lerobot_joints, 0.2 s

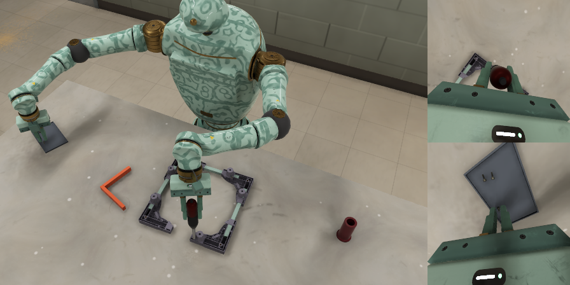R joints 97 58 -87 58 -122 100 101, 593 -519 29, 0 0 -100, -74 67 0, 10. L joints 111 28 -84 69 102 -110 105, 719 240 189, 38 22 -90, 50 -87 0, 32. Torso joints 183. Base. Camera 1201 548 1134, -60 -30 -74, -44 90 0
{"right_j1.pos": 97.1, "right_j2.pos": 58.2, "right_j3.pos": -87.2, "right_j4.pos": 58.3, "right_j5.pos": -122.3, "right_j6.pos": 100.4, "right_j7.pos": 101.2, "right_grip.pos": 9, "left_j1.pos": 111.2, "left_j2.pos": 28.0, "left_j3.pos": -84.1, "left_j4.pos": 69.4, "left_j5.pos": 102.3, "left_j6.pos": -110.0, "left_j7.pos": 105.2, "left_grip.pos": 29, "t1.pos": 183.3, "forward.pos": 0.0, "left.pos": 0.0, "turn_left.pos": 0.0}

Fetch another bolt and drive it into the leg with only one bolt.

{"right_j1.pos": 97.1, "right_j2.pos": 58.2, "right_j3.pos": -87.2, "right_j4.pos": 58.4, "right_j5.pos": -122.3, "right_j6.pos": 100.4, "right_j7.pos": 101.2, "right_grip.pos": 9, "left_j1.pos": 111.0, "left_j2.pos": 28.3, "left_j3.pos": -84.1, "left_j4.pos": 69.9, "left_j5.pos": 102.1, "left_j6.pos": -109.9, "left_j7.pos": 105.3, "left_grip.pos": 20, "t1.pos": 183.4, "forward.pos": 0.0, "left.pos": 0.0, "turn_left.pos": 0.0}
